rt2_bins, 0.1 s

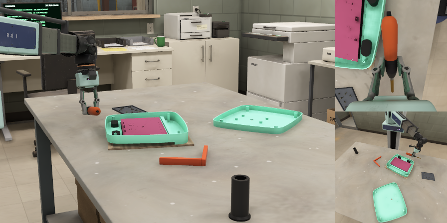R 492 414 77, 0 -20 -98, -100 0 0, 29. Base. Camera 56 -1239 473, 40 89 -23, 91 -41 -1

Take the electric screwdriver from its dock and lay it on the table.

0 126 145 124 136 128 128 203 128 128 128
